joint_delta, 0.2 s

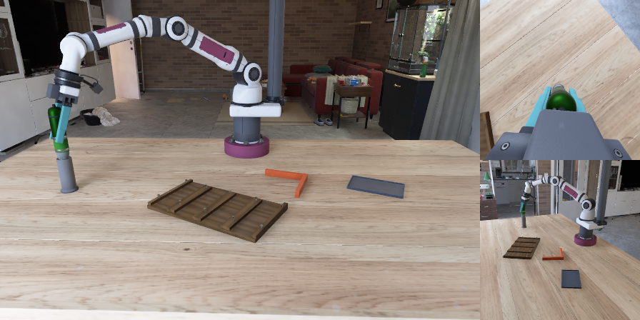R joints 55 56 50 -13 65 -31, 368 -505 159, 25 -24 -94, -69 -72 0, 36. Camera 1231 17 410, -94 -3 -34, -3 100 0

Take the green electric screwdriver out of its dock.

R500499500501502500490
